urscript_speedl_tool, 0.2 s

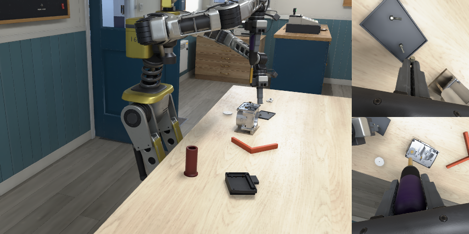R 342 222 1578, 1 100 0, 23 0 -97, 35. L 428 500 1719, 5 95 -29, 8 -30 -95, 3. Base. Camera 1338, 1 33 95, 100 -3 0

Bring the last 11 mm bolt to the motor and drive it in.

speedl(in_tool([-0.032, -0.062, 0.008, 0.00, 0.00, 0.00]), a=5) # right
rq_move(196) # right
speedl(in_tool([-0.063, 0.057, -0.042, -0.63, 0.09, 1.02]), a=5) # left
rq_move(255) # left
set_base([0.000, 0.000, 0.00])
